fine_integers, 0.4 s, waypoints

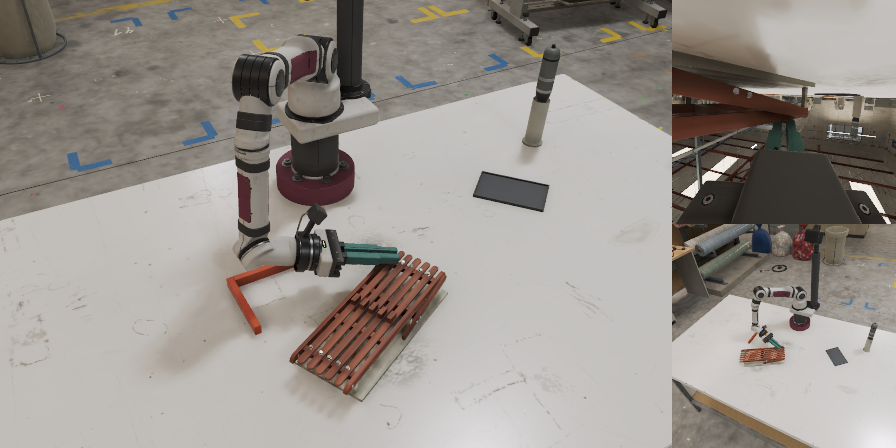R 337 -11 61, 27 94 -21, -96 28 5, 6. Camera 1057 -483 827, -69 35 -63, 45 89 0
33708,-1083,6096,-11007,15399,9491,597

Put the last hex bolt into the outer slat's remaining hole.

33637,-984,5797,-11014,15397,9500,4
